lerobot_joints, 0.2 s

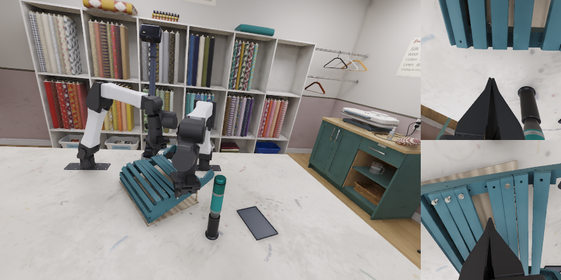R joints 69 20 77 77 90 37, 159 37 133, 3 9 -100, -53 85 6, 0. L joints 17 31 64 74 86 35, 447 147 122, 15 -12 -98, -29 94 -16, 1. Camera 990 135 556, -91 18 -37, 15 98 11
{"right_j1.pos": 69.2, "right_j2.pos": 20.4, "right_j3.pos": 77.3, "right_j4.pos": 77.1, "right_j5.pos": 89.8, "right_j6.pos": 37.3, "right_grip.pos": 0, "left_j1.pos": 16.5, "left_j2.pos": 31.2, "left_j3.pos": 64.3, "left_j4.pos": 74.0, "left_j5.pos": 86.1, "left_j6.pos": 34.5, "left_grip.pos": 2}

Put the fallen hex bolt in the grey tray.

{"right_j1.pos": 69.2, "right_j2.pos": 20.4, "right_j3.pos": 77.3, "right_j4.pos": 77.1, "right_j5.pos": 89.8, "right_j6.pos": 37.3, "right_grip.pos": 0, "left_j1.pos": 16.5, "left_j2.pos": 30.7, "left_j3.pos": 64.4, "left_j4.pos": 74.0, "left_j5.pos": 86.1, "left_j6.pos": 34.5, "left_grip.pos": 0}
